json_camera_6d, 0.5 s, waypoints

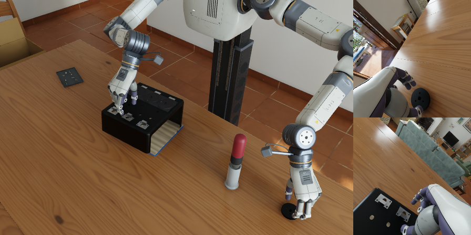R -171 -38 1055, 3 75 66, -54 57 -62, 32, tips 15 14 124, 15 80 125, 7 43 74, -10 40 66, -22 39 59. L 354 269 920, 0 74 67, -17 -66 73, 45, tips 15 -17 124, 24 -77 125, 6 -77 125, -10 -40 66, -22 -39 59. Base. Camera 1611, 0 -75 -66
{"right": {"position": [-0.171, -0.038, 1.055], "rotation": [0.842, 0.339, -0.419, -0.538, 0.570, -0.621], "gripper": 0.032, "thumb": [0.015, 0.014, 0.124], "index": [0.015, 0.080, 0.125], "middle": [0.007, 0.043, 0.074], "ring": [-0.010, 0.040, 0.066], "little": [-0.022, 0.039, 0.059]}, "left": {"position": [0.354, 0.269, 0.920], "rotation": [-0.985, 0.115, -0.128, -0.172, -0.658, 0.733], "gripper": 0.045, "thumb": [0.015, -0.017, 0.124], "index": [0.024, -0.077, 0.125], "middle": [0.006, -0.077, 0.125], "ring": [-0.010, -0.040, 0.066], "little": [-0.022, -0.039, 0.059]}, "base": [0.000, 0.000, 0.000]}

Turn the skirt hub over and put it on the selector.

{"right": {"position": [-0.171, -0.038, 1.056], "rotation": [0.842, 0.339, -0.419, -0.538, 0.570, -0.621], "gripper": 0.032, "thumb": [0.015, 0.015, 0.124], "index": [0.015, 0.080, 0.125], "middle": [0.007, 0.043, 0.074], "ring": [-0.010, 0.040, 0.066], "little": [-0.021, 0.039, 0.059]}, "left": {"position": [0.355, 0.282, 0.932], "rotation": [-0.985, 0.121, -0.125, -0.174, -0.650, 0.740], "gripper": 0.046, "thumb": [0.015, -0.016, 0.124], "index": [0.024, -0.077, 0.125], "middle": [0.006, -0.076, 0.125], "ring": [-0.010, -0.040, 0.066], "little": [-0.022, -0.039, 0.059]}, "base": [0.000, 0.000, 0.000]}
